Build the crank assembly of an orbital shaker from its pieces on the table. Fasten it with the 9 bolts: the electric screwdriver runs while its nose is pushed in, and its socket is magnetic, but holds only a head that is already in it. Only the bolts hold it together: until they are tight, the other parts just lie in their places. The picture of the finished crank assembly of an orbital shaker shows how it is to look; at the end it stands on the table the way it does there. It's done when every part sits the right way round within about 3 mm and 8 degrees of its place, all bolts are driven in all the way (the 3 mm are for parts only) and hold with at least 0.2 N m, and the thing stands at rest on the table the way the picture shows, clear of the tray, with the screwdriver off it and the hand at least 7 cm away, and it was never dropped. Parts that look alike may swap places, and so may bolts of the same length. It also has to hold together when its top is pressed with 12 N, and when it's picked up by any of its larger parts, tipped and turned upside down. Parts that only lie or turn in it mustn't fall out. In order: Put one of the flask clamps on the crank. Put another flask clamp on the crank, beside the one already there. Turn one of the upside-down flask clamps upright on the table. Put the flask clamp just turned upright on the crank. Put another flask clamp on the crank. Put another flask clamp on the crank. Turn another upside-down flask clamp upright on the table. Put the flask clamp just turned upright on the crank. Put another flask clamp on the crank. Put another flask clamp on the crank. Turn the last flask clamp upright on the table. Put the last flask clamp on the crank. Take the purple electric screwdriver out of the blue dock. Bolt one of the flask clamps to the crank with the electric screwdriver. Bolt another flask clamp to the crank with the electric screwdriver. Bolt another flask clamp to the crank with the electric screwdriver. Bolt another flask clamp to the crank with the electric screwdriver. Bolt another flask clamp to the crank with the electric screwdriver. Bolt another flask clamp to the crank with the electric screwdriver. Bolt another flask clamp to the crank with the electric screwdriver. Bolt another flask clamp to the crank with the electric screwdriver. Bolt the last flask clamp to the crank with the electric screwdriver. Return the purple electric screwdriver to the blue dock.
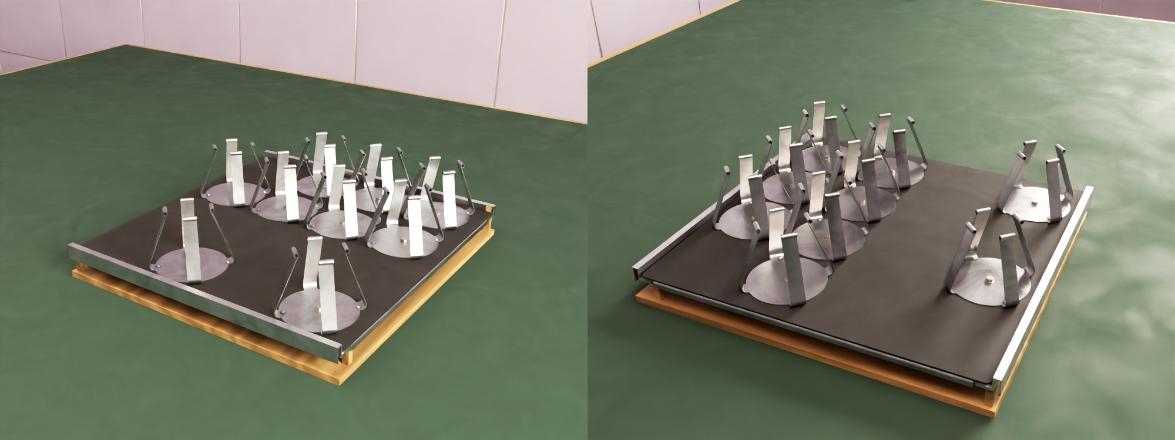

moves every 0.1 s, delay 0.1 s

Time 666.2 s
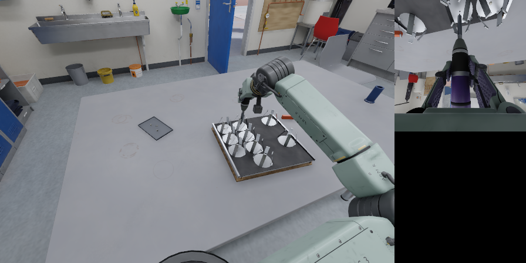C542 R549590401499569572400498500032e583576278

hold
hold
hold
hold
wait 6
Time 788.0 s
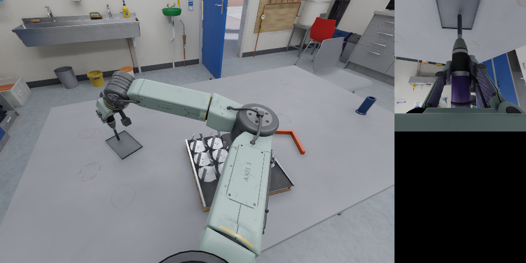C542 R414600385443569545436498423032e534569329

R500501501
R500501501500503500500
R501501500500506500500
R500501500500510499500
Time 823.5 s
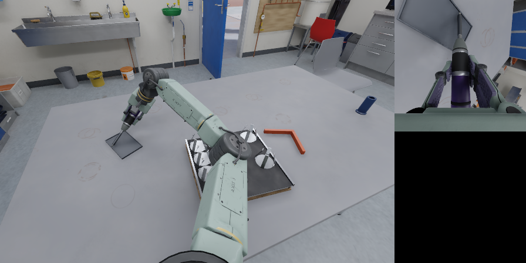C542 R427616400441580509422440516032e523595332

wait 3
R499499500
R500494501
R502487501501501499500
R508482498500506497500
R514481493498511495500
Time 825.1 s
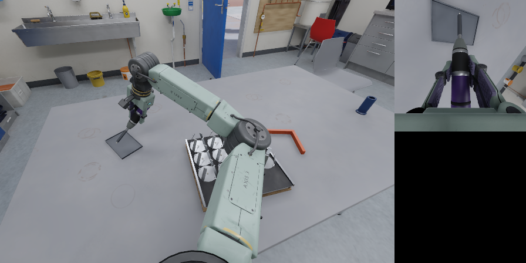C542 R441605389468592523427460555032e532580330

R516494485494517494500
R516494484495517495500
R515495484495517495500
R514494484495517495500
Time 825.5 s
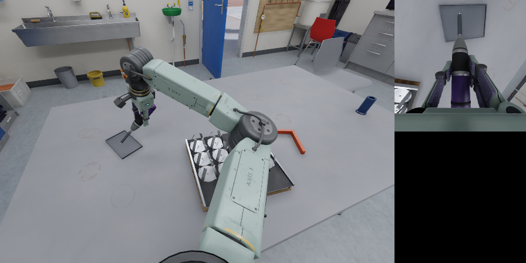C542 R448603383482596523440471575032e535575329

R514494485494517496500e503480497
R515494484494518496500e506475494
R515493483495518497500e507471492
R515494483494518498500e507475491
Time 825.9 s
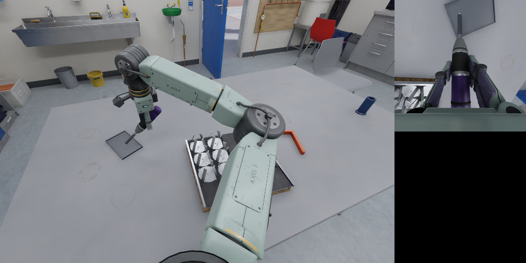C542 R454602376494598519461480590032e536567328

R514494483494518498500e507478491
R513495482494518498500e508477490
R513495481495518499500
R514495481495518499500
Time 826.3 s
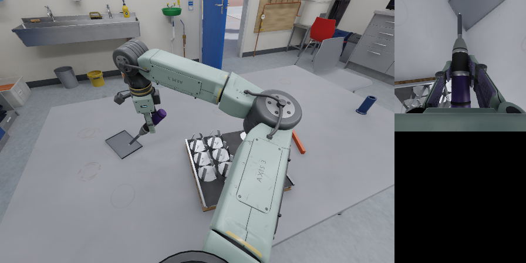C542 R460599368501599512486489598032e539556324

R515496480496518500500
R514494481496518500500
R513494481497518500500
R512494481497518500500
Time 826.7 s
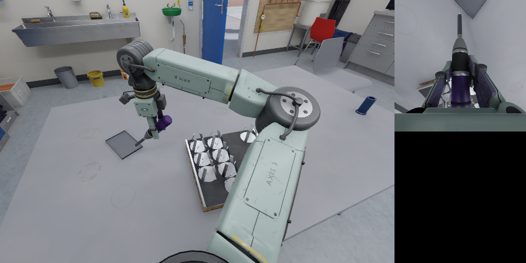C542 R466598360503600505513494599032e545553320

R513496479498519501500
R513495479498519501500
R512496478499519501500
R510495478499518500500
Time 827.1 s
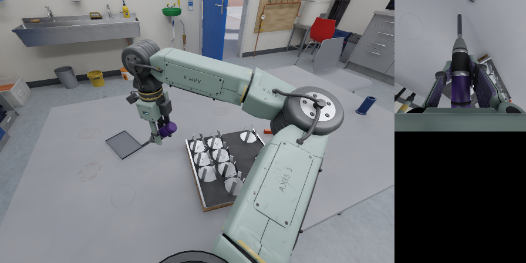C542 R471596351503600501540497591032e551551314

R510495478499519500500
R510494479499519500500e513496486
R510494480499519500500
R508493480499519500500
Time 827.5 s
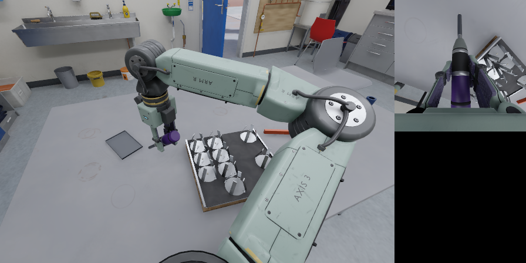C542 R476594342503600500564498577032e556547308

R508494481500518500500
R507495481500518500500
R506495482500518500500
R506495484500519500500
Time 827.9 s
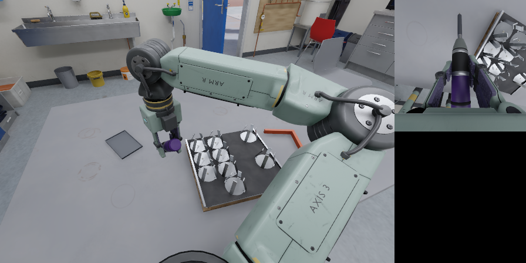C542 R479592334503600499583498556032e561543301

R505495485500519500500e507498490
R504494487499519501500e507508497
R504494488499519501500
R505495488500518500500
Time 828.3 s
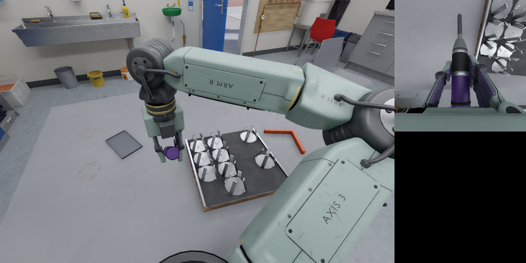C542 R481590327502600498595498530032e564542297

R504494488500518499500e504490487
R503494490500519500500e504500495
R503493492499519500500e505506499
R503495492500519500500
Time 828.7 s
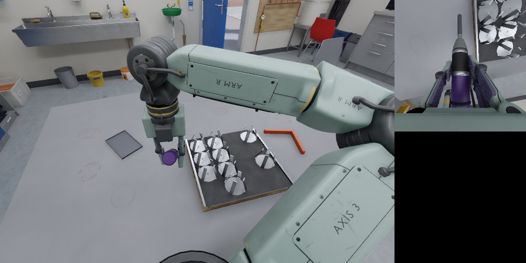C542 R483588322502600498600498503032e566540292

R503495493500519500500
R504494494500518500500e504497492
R505494497499518500500
R506494499498519501500e504499492
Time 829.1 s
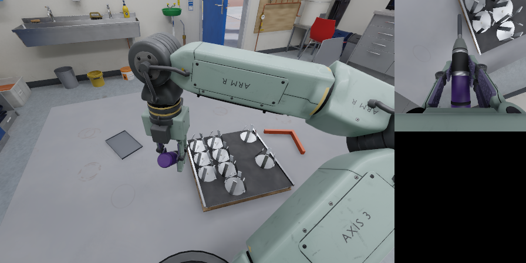C542 R485586319501600497597498475032e567539289

R506494499497519501500e505507498
R507493500496517501500e506510500
R509493503495517502500
R511493505494517503500
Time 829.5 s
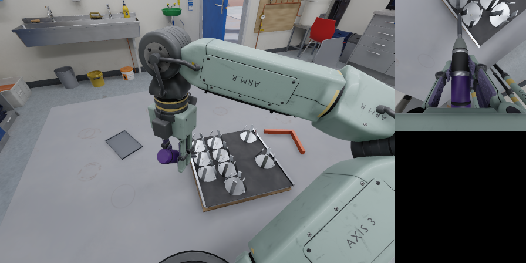C542 R487584319498600493586498449032e569541287

R514492506493517505500
R515492506493516506500
R516492507493516506500
R518492507493516507500
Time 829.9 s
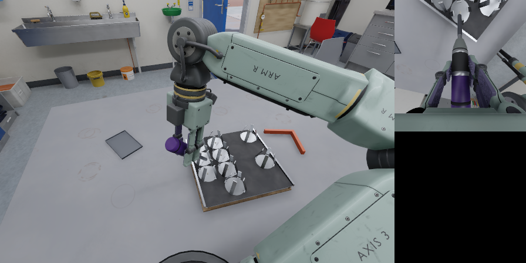C542 R493581321488598484571497430032e573542282

R520493507494516508500
R522493506495515509500
R521493506495515509500
R523493506495515510500e511508476
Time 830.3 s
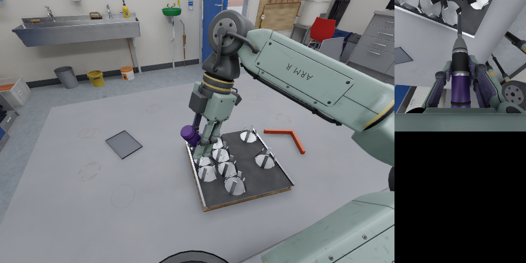C542 R501578324473594480553497415032e578547274

R523494506495514510500
R525495504496515511500
R526496502497515511500
R526495500498514511500
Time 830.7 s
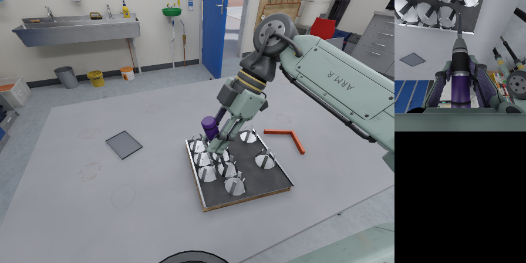C542 R511576326454587482533498406032e583552264

R526496500498514511500
R526497500498514512500
R525497500498513511500
R523498498499511510500
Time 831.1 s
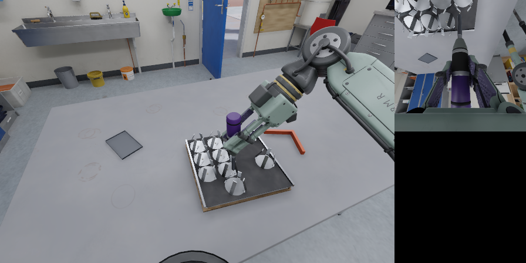C542 R522575326436577491513499401032e587561251

R515501498499508506500
R509503499499505504500
R503502500
hold
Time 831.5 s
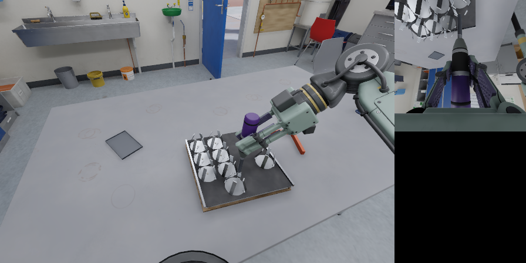C542 R529575326428569498500498400032e588567244

hold
hold
hold
hold
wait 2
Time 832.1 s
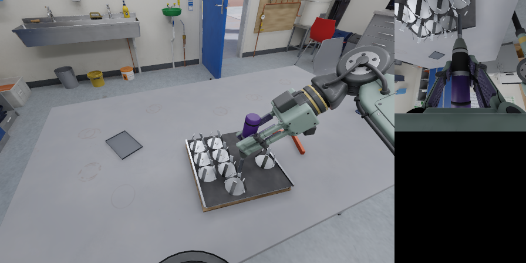C542 R530575326428569499500498400032e588567244

hold
hold
hold
hold
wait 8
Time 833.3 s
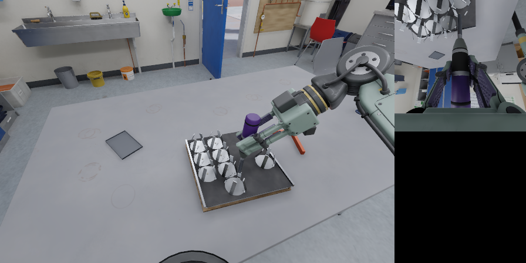C542 R530575326428569499500498400032e588567244

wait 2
R500503500
R499508500
R499517500
R500526499
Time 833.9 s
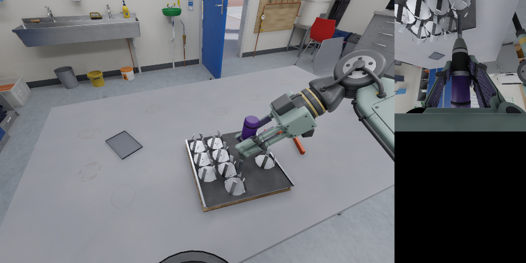C542 R529578326428569499500498400032e588568244

R500527498
R501523499
R501515500
R501509500
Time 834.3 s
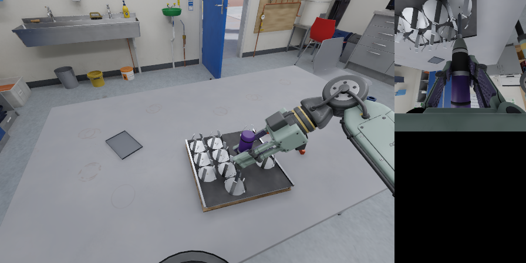C542 R529589325427569499500498400032e588574241

R501504500
R500502500
R500501500
hold
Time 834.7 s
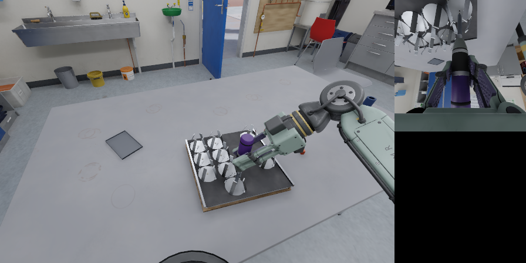C542 R529591325427569499500498400032e589575241

hold
hold
hold
hold
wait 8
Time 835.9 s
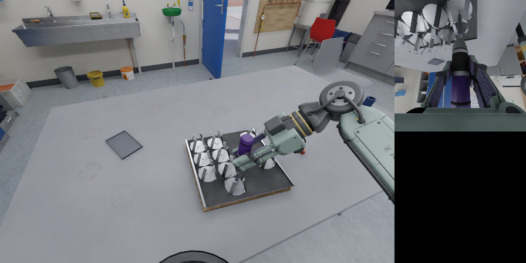C542 R529591325428569499500498400032e589575241

hold
hold
hold
hold
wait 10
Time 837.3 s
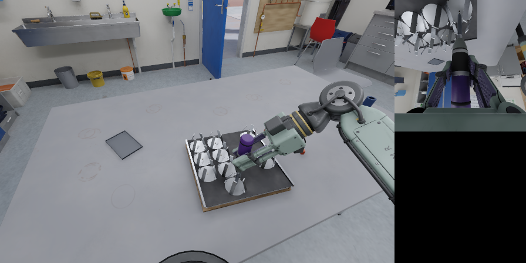C542 R529591325428569499500498400032e589575241

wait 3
R500501500
R500503500
R500504500
R500504500
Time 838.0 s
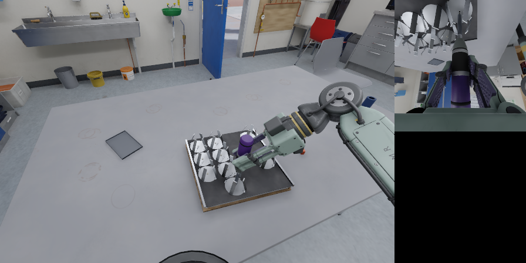C542 R529592325428569499500498400032e589576241

R500503500
R500503501
hold
hold
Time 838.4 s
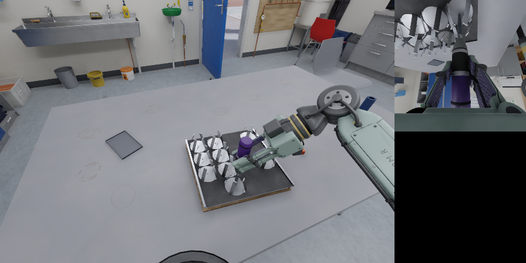C542 R529594326428569499500498400032e589577241

hold
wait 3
R501500499
hold
R500502499
